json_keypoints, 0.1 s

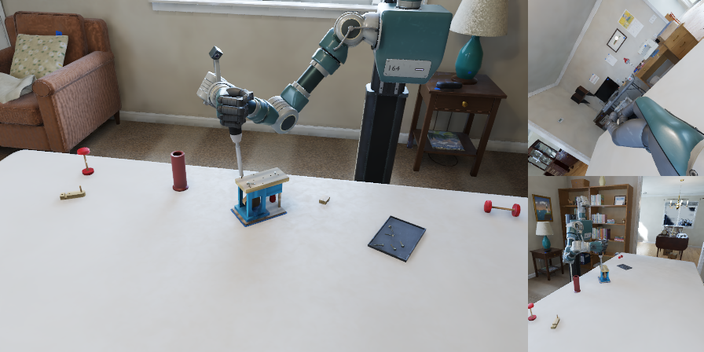R 557 -381 312, 35 94 3, 94 -35 4, 0, tips 36 65 102, 20 41 65, 5 39 66, -9 33 65, -23 32 65. Base. Camera 1442 -235 662, -85 -12 -51, -15 99 1
{"arm": {"points": [514.8, -493.1, 308.4, 547.6, -377.2, 312.0, 566.3, -384.3, 312.7], "thumb": [35.6, 65.1, 101.6], "index": [20.4, 41.0, 64.9], "middle": [5.3, 39.0, 66.0], "ring": [-9.4, 32.8, 64.8], "little": [-22.6, 31.5, 65.0]}, "base": [0.0, 0.0, 0.000]}

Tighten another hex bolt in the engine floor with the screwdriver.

{"arm": {"points": [514.9, -492.9, 308.0, 547.7, -377.1, 311.9, 566.4, -384.2, 312.7], "thumb": [34.5, 66.4, 100.8], "index": [21.4, 45.9, 55.9], "middle": [4.5, 44.1, 55.0], "ring": [-10.3, 39.8, 47.8], "little": [-23.2, 39.8, 45.1]}, "base": [-0.1, 0.0, 0.000]}
